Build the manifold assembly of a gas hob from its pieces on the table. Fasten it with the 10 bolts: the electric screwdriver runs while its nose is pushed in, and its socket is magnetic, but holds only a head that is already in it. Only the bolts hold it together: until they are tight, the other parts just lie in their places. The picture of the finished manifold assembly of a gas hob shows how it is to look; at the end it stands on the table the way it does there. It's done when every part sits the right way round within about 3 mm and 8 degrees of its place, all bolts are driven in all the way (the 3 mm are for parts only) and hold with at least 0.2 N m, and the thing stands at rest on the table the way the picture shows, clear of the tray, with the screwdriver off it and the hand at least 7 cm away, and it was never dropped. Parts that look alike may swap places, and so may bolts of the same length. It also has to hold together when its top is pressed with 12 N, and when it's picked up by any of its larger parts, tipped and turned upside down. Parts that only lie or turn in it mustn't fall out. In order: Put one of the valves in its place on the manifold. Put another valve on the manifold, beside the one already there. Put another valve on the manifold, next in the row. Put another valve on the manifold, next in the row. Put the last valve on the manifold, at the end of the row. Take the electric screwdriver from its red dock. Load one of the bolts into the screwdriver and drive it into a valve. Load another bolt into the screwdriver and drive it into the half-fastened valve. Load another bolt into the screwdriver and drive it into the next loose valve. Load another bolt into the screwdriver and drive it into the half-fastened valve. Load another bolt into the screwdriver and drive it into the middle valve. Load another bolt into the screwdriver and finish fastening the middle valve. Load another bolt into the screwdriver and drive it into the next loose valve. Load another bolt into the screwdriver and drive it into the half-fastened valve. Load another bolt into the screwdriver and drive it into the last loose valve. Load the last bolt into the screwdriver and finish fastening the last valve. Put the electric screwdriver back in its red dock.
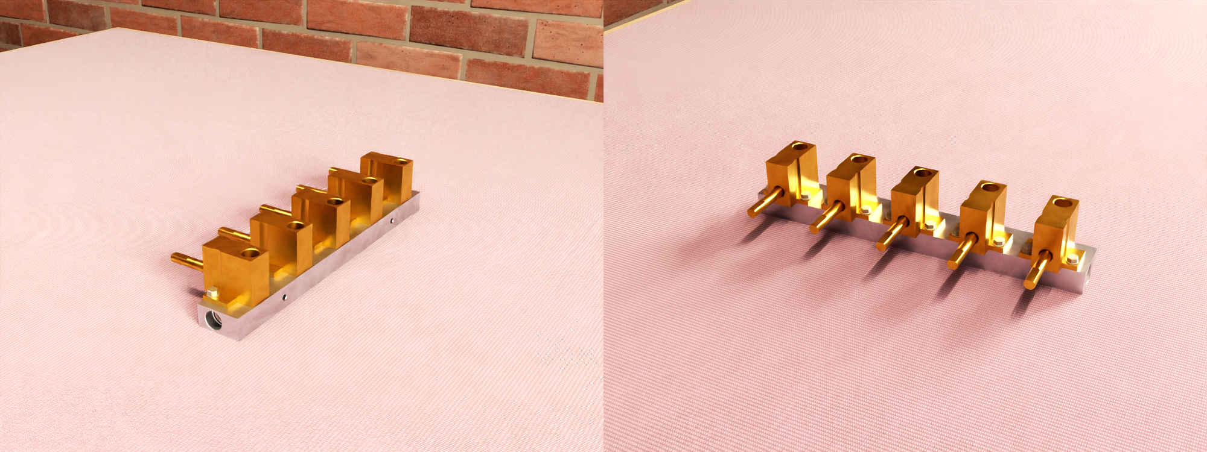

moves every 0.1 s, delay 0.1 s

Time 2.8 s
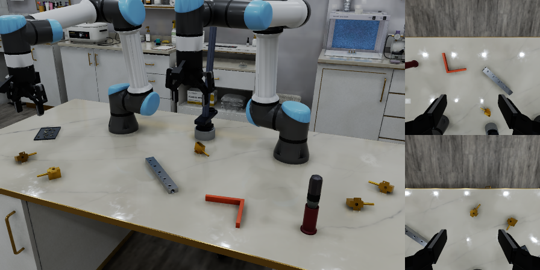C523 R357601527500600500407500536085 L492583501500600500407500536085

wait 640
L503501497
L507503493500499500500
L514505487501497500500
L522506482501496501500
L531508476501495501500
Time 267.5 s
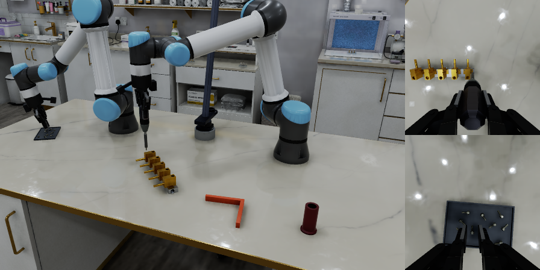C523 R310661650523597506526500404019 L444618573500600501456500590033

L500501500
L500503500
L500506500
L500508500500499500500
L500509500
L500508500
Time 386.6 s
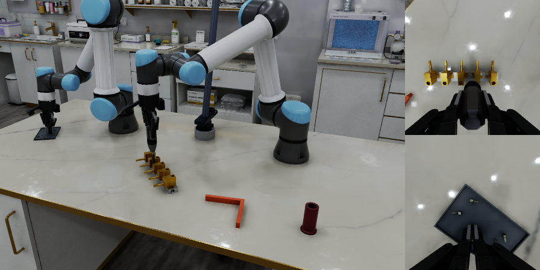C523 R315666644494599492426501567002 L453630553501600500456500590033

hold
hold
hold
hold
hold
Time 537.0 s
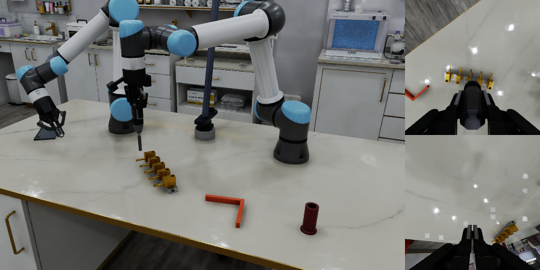C523 R358645584553578467575475562002 L441604541500600500438500579033

R543502473487489492500 L477492518500494500500
R543502476487489492500 L477492518501494500500
R547502477487489491500 L478491519500494501500
R550502478487490491500 L479492520500495501500
R551502480487491491500 L481493520500495501500
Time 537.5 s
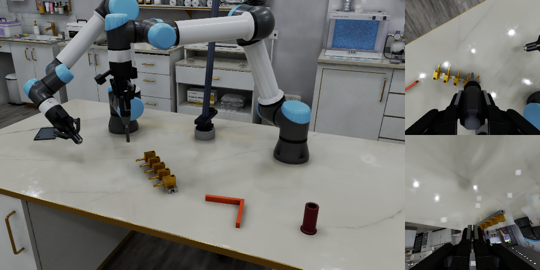C523 R383646570571561465556482581002 L429600551500600500430500571033

R549502483487492491500 L485496517500495500500
R550502485487492491500 L490499513
R550502487488493491500 L494502509501498500500
R546501491489494491500 L497503505
R538500495490495492500 L499505502
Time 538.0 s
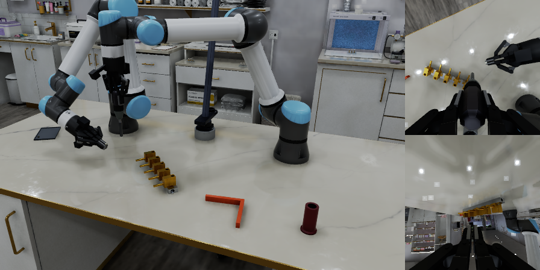C523 R410647561584541465540494591002 L423599558500600500425500566033

R527499497493497494500 L500504500
R517500498496498496500 L500503500
R509501500498499498500 L500501500
hold
R501500500
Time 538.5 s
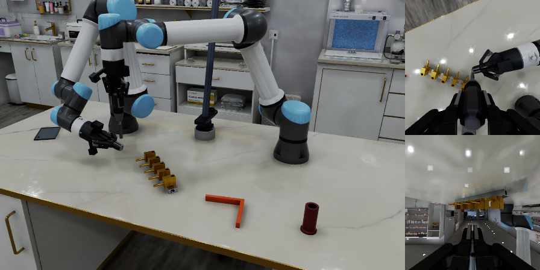C523 R421647560589531466536500593002 L423601558500600500425500566033

hold
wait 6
L501500500
L501502500500499500500
L501505500500498500500
L501508500500497500500
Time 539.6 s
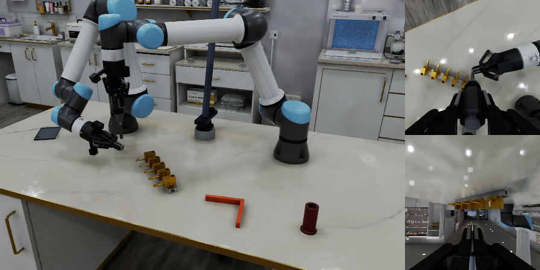C523 R421647560589531466536500593002 L423602559500600500424500566033

L500509499500497500500
L500508499500498500500
L501506499
L501504500
L501502500
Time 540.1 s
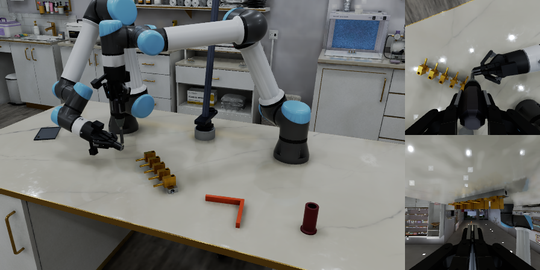C523 R421647560589531466536500593002 L423607558500600500422500563033

hold
L500500499
hold
L500500499
L501500500
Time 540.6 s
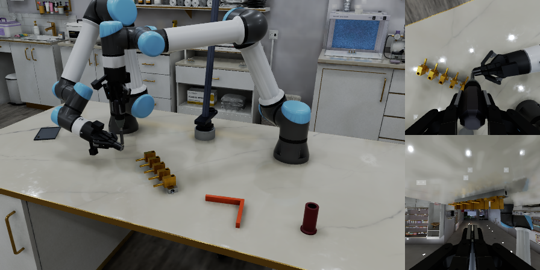C523 R421647560589531466536500593002 L424607558500600501422500563033

L501500501
L501501502
L499501502
L498501501
L498500500
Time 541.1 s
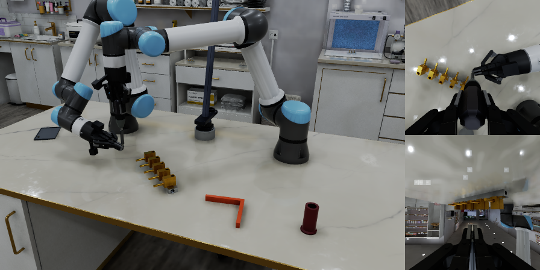C523 R421647560589532466536500593002 L424607558500600500422500563033

L499500499
L499500499500504501500
L500499500500511501500
R500499500 L500499500500515500500
L500499500500516500500
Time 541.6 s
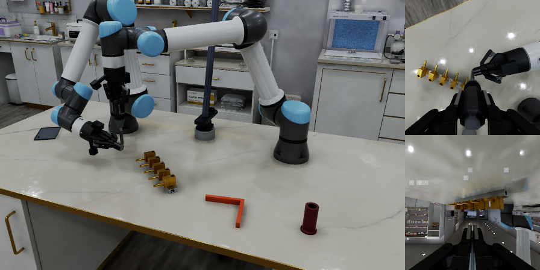C523 R421647560589531466536500593002 L423607558500600500430500571033

hold
L500499500500498500500
L500499500500491500500
L500499499500489500500
L501499500500489500500
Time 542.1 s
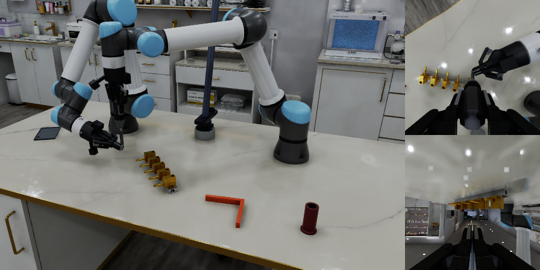C523 R421646560589531466536500593002 L423608558500600500431500573033

L501499500500489500500
hold
L500499500500500500500
L500500500500503500500
hold
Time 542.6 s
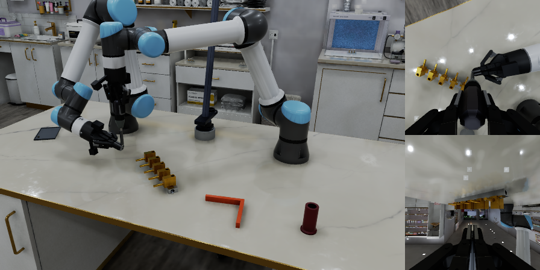C523 R421646560589531466536500593002 L423608558500600500424499565033

hold
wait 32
R500500500500500500514
R500500500500500500511
hold
hold
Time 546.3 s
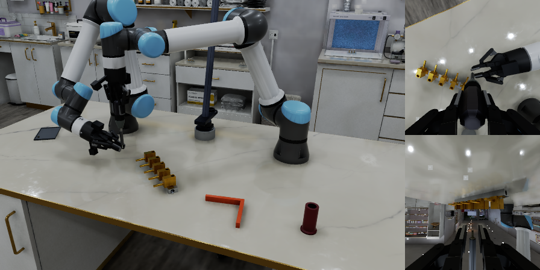C523 R421647560589531466536500593017 L423608558500600500425500566033

hold
R497500501
R494499503
R489498505499500501500 L500498500
R483497506498499503500 L500497500
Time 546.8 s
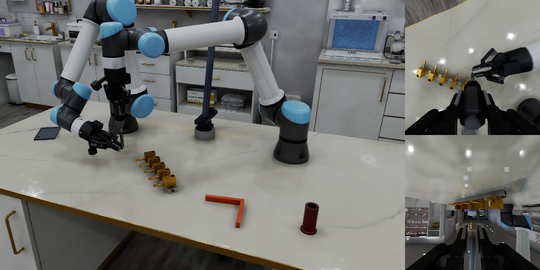C523 R419646561589531466536500593017 L423608558500600500425500566033

R476497506496498505500 L500495500
R470497506494498508500 L500493500
R467498506493497511500 L503493497499501500500
R467499506492495513500 L506494493499502500500
R466500507491495515500 L511496487500503500500
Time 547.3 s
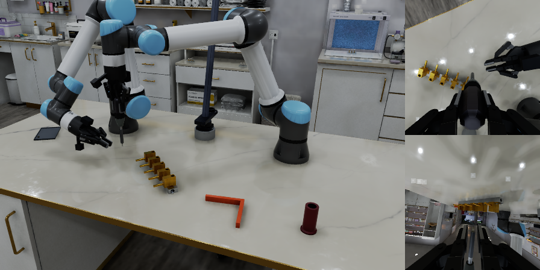C523 R404645564585540465531515594017 L424606557500600500426500567033

R464499509492495516500 L516497481501504499500
R464498512493495516500 L519499479500505500500
R462498515493495516500 L520501479500505500500
R461499517494494516500 L520501480500506500500
R460499519495494517500 L521502479500506499500
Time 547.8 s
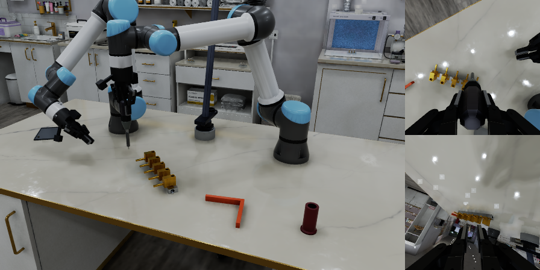C523 R384644571574558465516536592017 L433606547500600500432499573033

R459498520496494518500 L522502481499506500500
R458498521498494517504 L522503483499505500500
R457500521499494517500 L522503484500505500500
R456502523499494517500 L523505482500506499500
R458504525500494517500 L524505482500506499500
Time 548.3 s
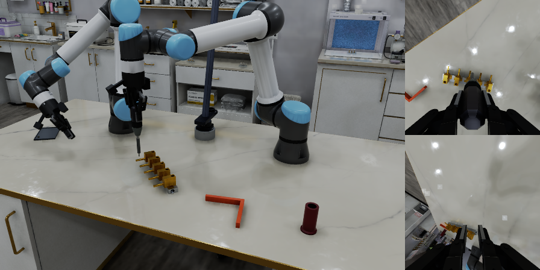C523 R361644582556576468494543590021 L446608537499600500440499580033

R459505528501494516500 L525505483500506499500
R461506529502495516500 L525505484500506500500
R462508529503495516504 L525506485499506500500
R463507529504495515500 L525506487499506500500
R461504531505495514500 L524506488500505500500
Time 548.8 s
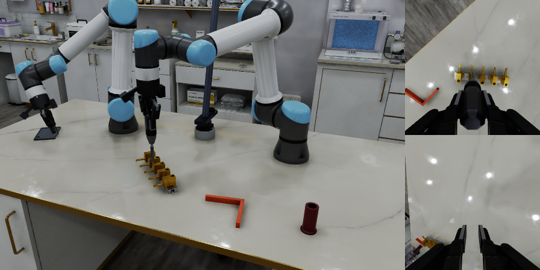C523 R340647598536590474473537589025 L459612528499600500450500586033

R461502534506495514500 L520508491500504499500
R464502535507495514504 L515510494500503499500
R467501535507495513500 L509512497500502500500
R468500536507496512503 L504513498500501500500
R469500537508496511500 L501511499
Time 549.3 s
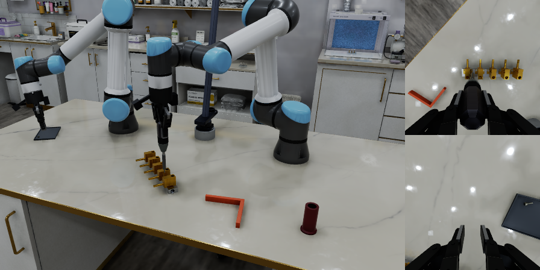C523 R321648616516598485458520589032 L468618524499600500455499589033

R470499537509496511500 L501509500
R475503532508497509500 L501508500
R482509526506498507500 L500508499
R489516517505499504500 L499507499
R495520509503500503500 L500505500
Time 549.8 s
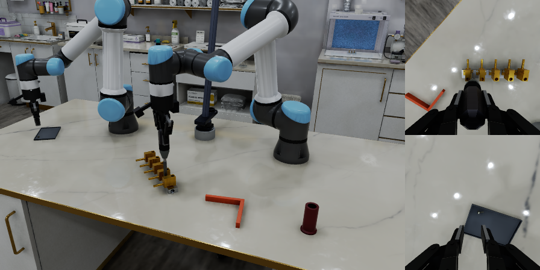C523 R308650633501600498452503588031 L468623524500600500455500590033

R498519504 L500503500
R500514501 L500501500
R500508500
hold
L500499500
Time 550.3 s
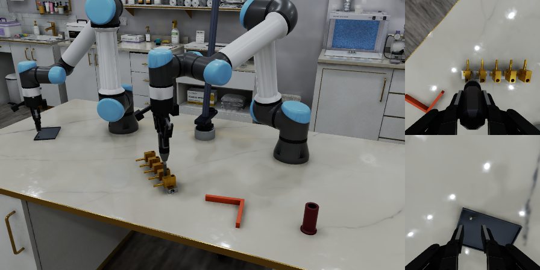C523 R307658635500600499452500588031 L468625524500600500455500590033

R500500500
hold
hold
hold
hold
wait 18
